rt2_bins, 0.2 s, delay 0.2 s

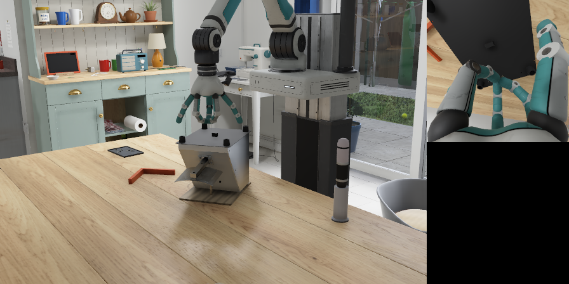R 558 198 244, -1 -2 -100, 63 78 -2, 1, tips 0 -8 132, 95 -31 142, 6 7 132, -6 7 132, -96 -31 142. Base. Camera 1396 1487 571, -54 -81 -24, -83 56 -2

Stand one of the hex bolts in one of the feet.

0 128 148 126 128 126 122 255 128 128 128 128 128 128 128 128 128 128 128 128 128 128 128 128 128 128
